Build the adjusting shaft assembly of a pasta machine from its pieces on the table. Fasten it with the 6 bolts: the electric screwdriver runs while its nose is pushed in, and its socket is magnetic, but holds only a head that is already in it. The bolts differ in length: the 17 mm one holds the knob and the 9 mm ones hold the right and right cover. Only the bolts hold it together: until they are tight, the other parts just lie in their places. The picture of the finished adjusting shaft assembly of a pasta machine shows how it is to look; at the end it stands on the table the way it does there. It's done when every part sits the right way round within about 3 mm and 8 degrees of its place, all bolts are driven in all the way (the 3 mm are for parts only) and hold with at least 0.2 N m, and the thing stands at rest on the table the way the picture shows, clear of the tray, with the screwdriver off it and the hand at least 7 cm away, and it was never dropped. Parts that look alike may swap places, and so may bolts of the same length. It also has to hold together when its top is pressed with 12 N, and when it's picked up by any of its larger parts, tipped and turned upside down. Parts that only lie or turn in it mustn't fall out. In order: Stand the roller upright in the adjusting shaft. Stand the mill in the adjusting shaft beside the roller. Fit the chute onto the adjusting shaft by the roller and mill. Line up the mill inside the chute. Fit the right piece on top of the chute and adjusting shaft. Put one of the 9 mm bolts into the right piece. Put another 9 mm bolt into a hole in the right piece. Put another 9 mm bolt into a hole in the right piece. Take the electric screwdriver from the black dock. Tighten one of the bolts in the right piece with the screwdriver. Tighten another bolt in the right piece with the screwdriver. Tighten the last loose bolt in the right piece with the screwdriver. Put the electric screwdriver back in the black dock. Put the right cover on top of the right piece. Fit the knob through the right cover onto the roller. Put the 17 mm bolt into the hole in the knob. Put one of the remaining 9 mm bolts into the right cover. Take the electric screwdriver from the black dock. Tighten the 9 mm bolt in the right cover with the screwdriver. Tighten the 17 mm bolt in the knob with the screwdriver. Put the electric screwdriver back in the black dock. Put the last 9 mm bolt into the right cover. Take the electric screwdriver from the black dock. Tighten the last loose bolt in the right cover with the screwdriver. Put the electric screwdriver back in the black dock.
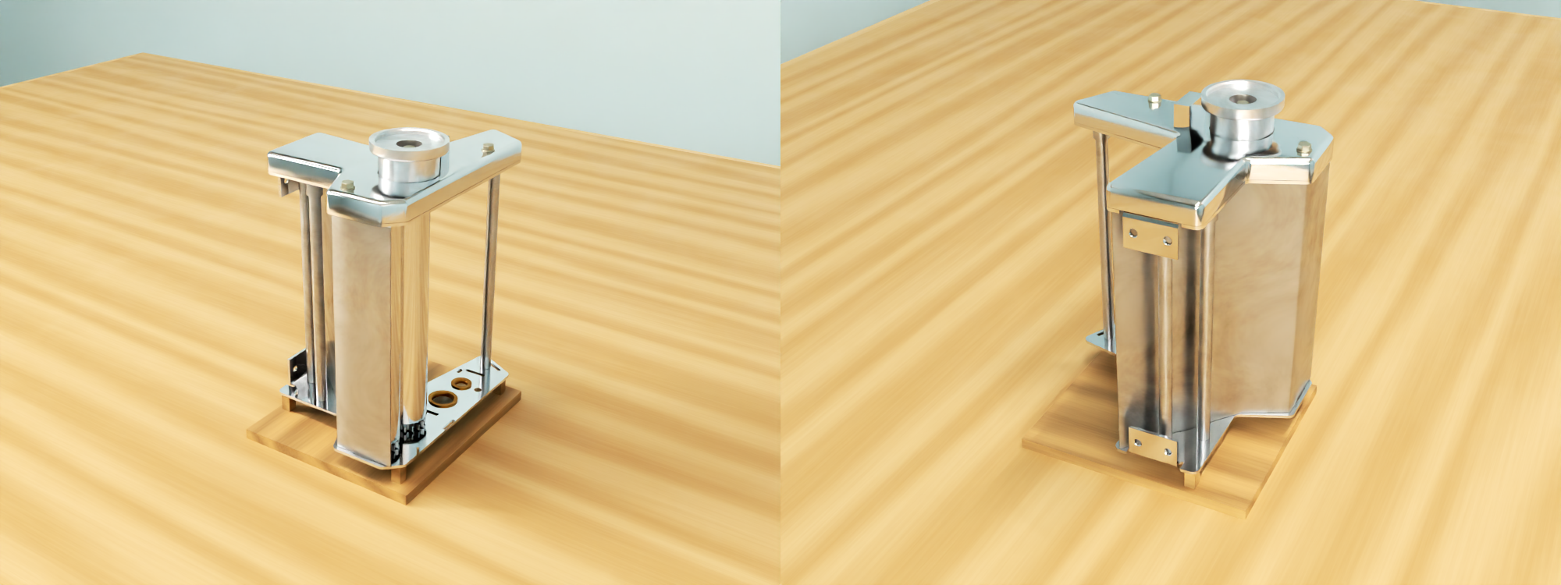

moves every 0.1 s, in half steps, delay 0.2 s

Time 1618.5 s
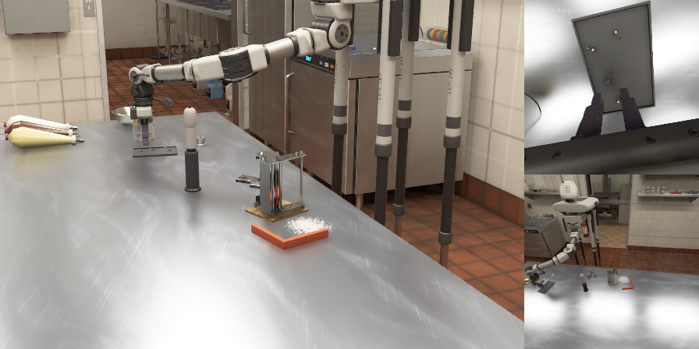C517 R400655829500600501513501401025e479582787

R478500495500540502500
R484500495500528502500
R490500496
R496500500500504500500
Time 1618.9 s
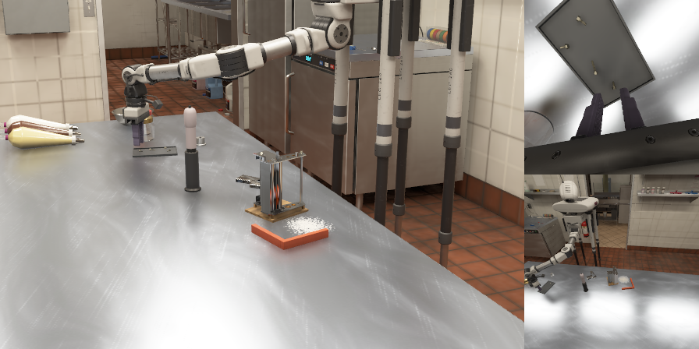C517 R394655828500600501478501402025e476581791

hold
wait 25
R500500500500500500492
R504510498
R508520496500502500485
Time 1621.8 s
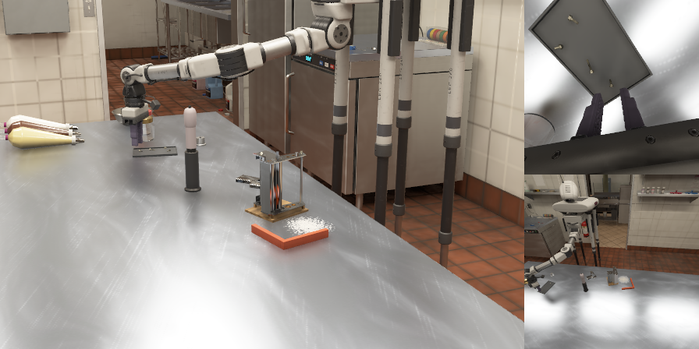C517 R394655828500600501474501403025e476581792

R508524496498504500500
R506522498
R504514498500502500500
hold
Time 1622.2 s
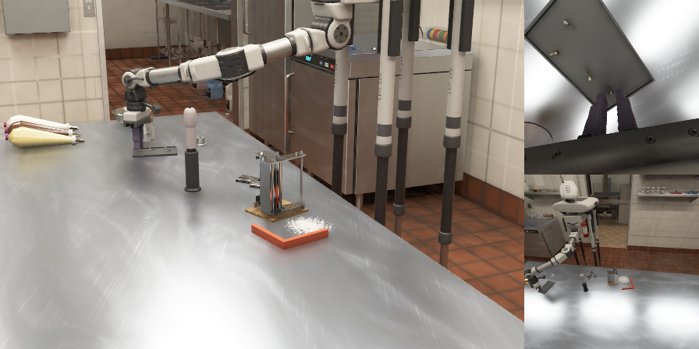C517 R395659827500600500472500404010e476582792

hold
hold
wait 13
R500504500
R500506500
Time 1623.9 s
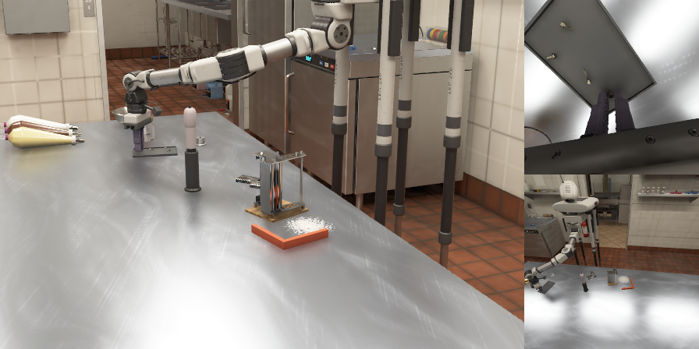C517 R395660827500600500472500404010e476583792

R500508500
R500506500
R500506500
R498508500
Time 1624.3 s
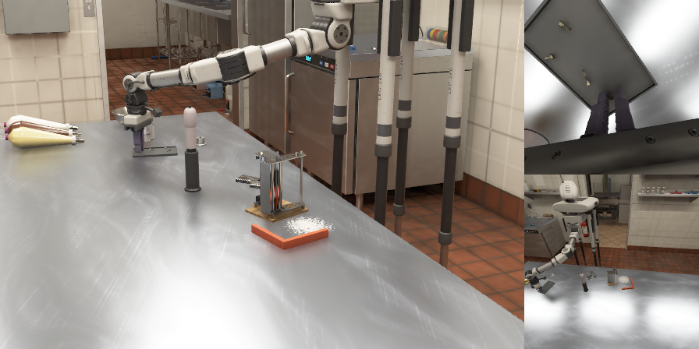C517 R395661827500600500472500404010e476584792

R500500500
hold
hold
hold
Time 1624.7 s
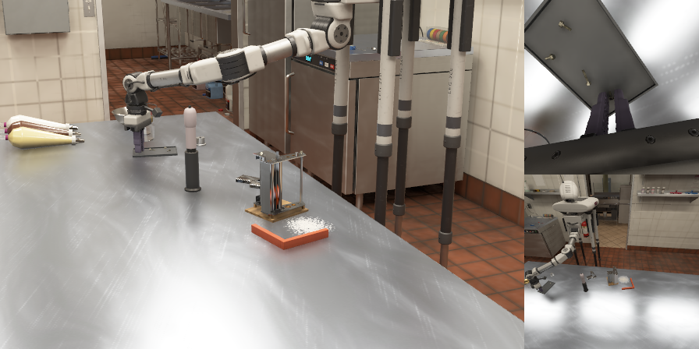C517 R395661827500600500472500404010e476584792

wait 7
R498502500
hold
hold
hold
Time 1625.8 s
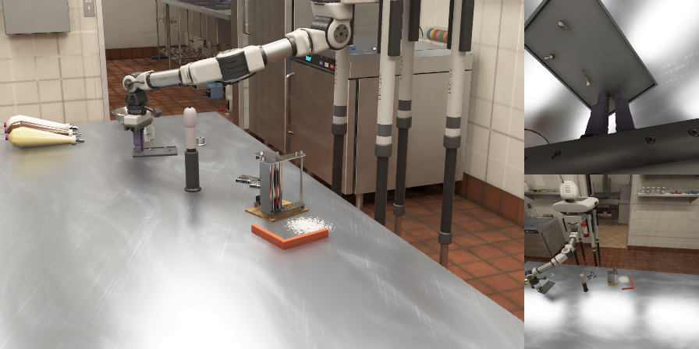C517 R395661827500600500472500404010e476584792

R500502500
hold
hold
hold
R500502500500500500490
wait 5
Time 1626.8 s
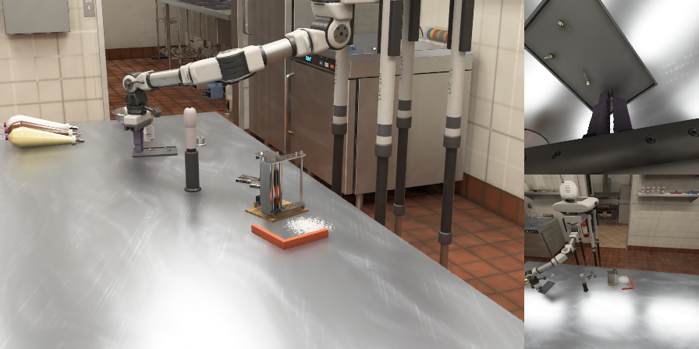C517 R395661827500600500472500404006e476584792

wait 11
R500502500500492500500
R502500500500480500500
R502500500500472500500
R502498500500470500500
R502498500500470500500
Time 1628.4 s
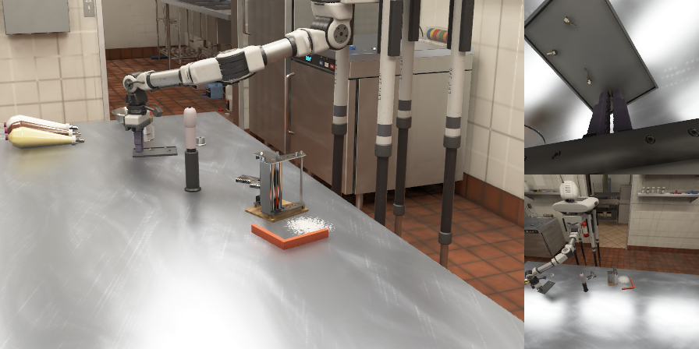C517 R395661827500600500481500402006e476584792

R502500500500470500500
R504500502500472500500
R504502502500472500514
R502502500500480500504
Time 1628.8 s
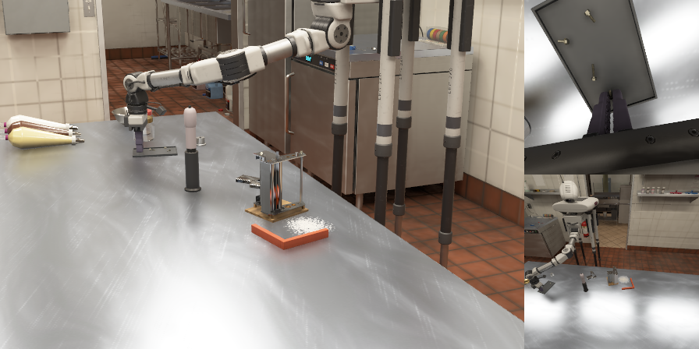C517 R396661827500600500504500400006e477584791

R500500500
hold
hold
hold
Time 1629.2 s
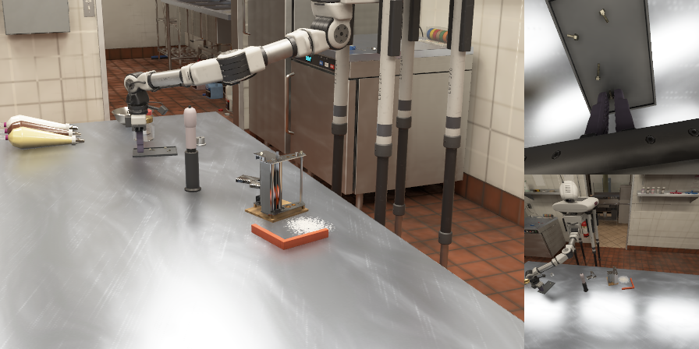C517 R396661827500600500515500401010e477584791

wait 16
R500500500500500500506
R500492500
R498480500500500500516
R494474500
R492474500
R494482500
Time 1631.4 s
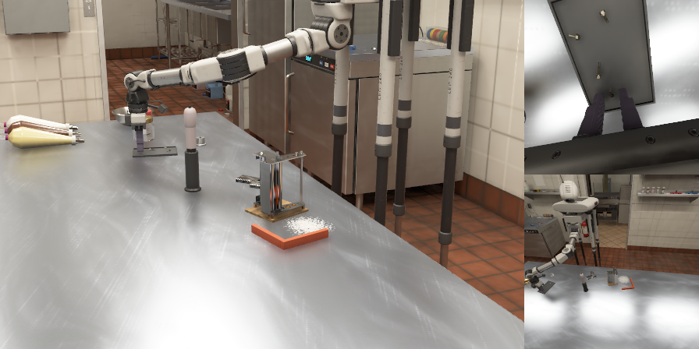C517 R396659827500600500515500401026e477583791

hold
hold
hold
hold
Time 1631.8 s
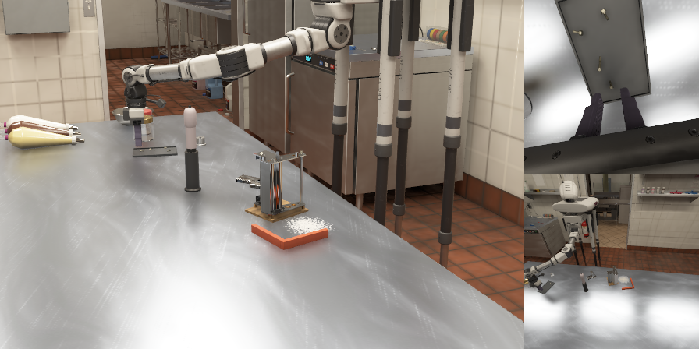C517 R395656827500600500515500401026e476581791

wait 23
R500504498500498500492
R500512498
R500520498500498500485
R498522500500496500500
R498516500
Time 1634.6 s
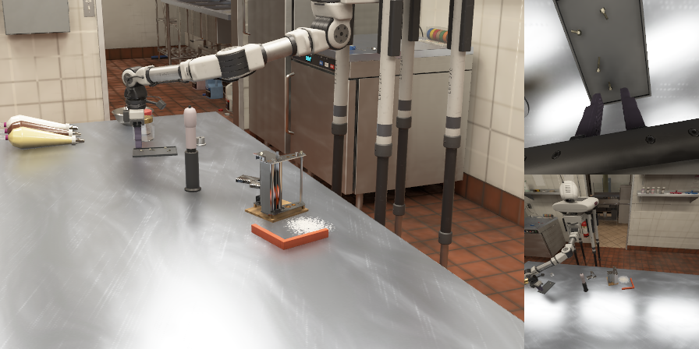C517 R395657826500600500516500401026e476582791

hold
hold
hold
hold
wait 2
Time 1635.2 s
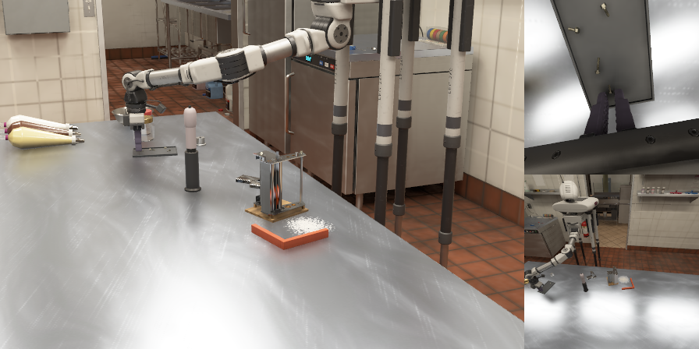C517 R395660826500600500518500402011e476583792

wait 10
R500502500
R500504500
R498506500
R498508498
R500508500
R500508500
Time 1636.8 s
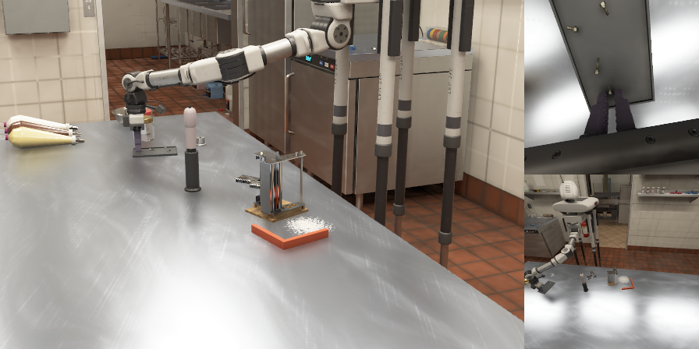C517 R394661826500600500518500402011e476584792

R500508500
R500500500
hold
hold
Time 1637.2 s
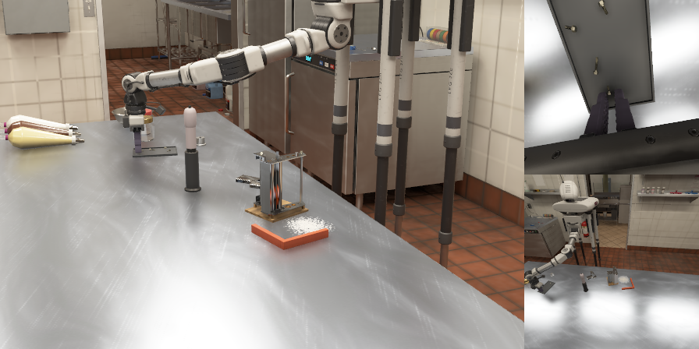C517 R394661826500600500518500402011e476584793

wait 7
R500502500
hold
hold
hold
hold
hold
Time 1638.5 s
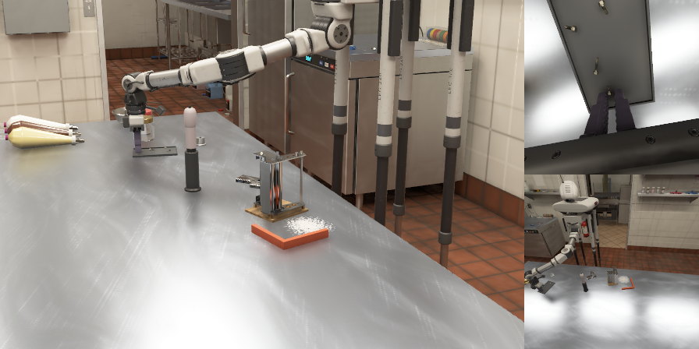C517 R394661826500600500518500402011e476584793

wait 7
R500500502
R502498502
hold
R500498500
hold
hold
hold
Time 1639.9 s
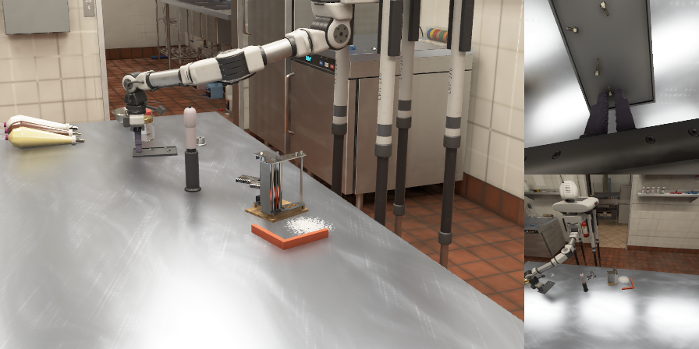C517 R395661827500600500518500402011e476584792

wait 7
R500502500500500498500
R500504500
R500506500
R500506500
R500500500
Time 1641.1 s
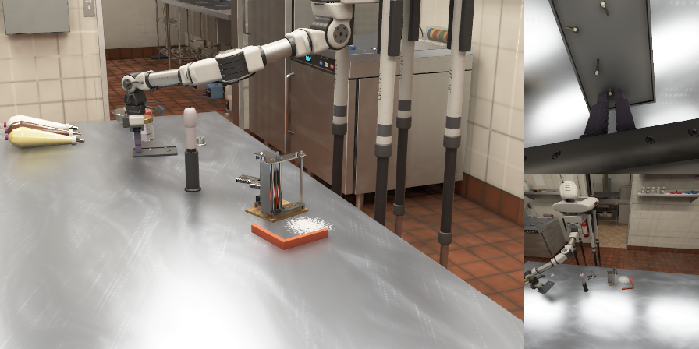C517 R394661826501600500518500402011e476584793

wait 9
R500502500
hold
hold
hold
hold
hold
hold
hold
hold
R500504500500500500489
hold
hold
hold
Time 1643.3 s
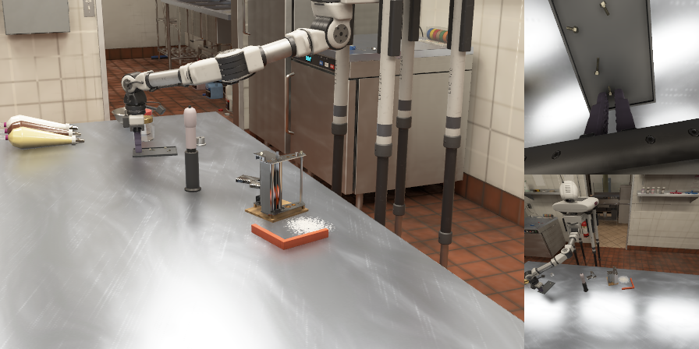C517 R394661826501600500518500402011e476584793

hold
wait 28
R500500500
R504484496
R512468486498498502500
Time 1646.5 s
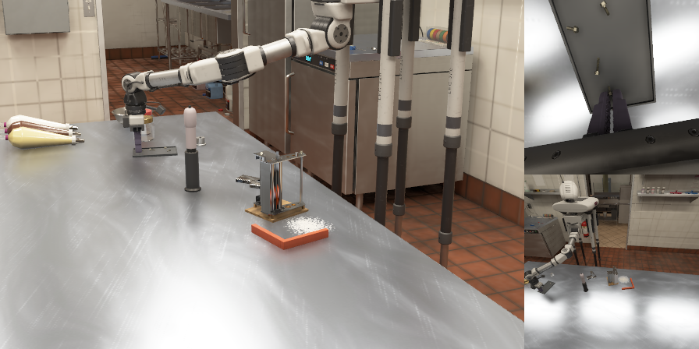C517 R394661827501600500518500402006e476584793

R527462463494494504500
R544466439490488506500
R556472424486484506500
R561474418484482509500
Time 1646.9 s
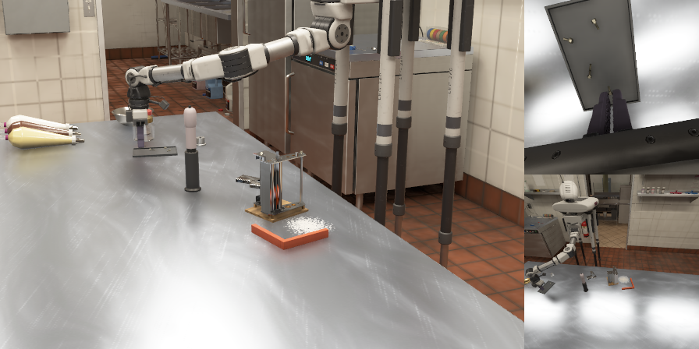C517 R399655821498600497521497402006e479581787

R565476418482480511500
R563474416480476511500
R561476414478474511500
R561476414476474513500
